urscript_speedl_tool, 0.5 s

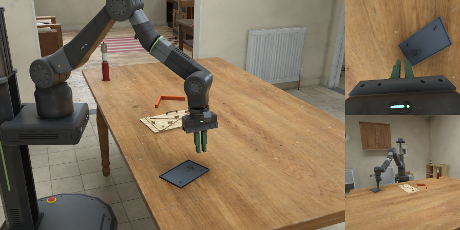R 99 596 1110, 8 99 -7, -95 6 -31, 10. Base. Camera 1420, 0 39 92, 100 0 0

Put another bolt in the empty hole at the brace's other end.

speedl(in_tool([0.059, 0.022, 0.049, -0.10, -0.13, 0.52]), a=5)
rq_move(231)
set_base([0.000, 0.000, 0.000])
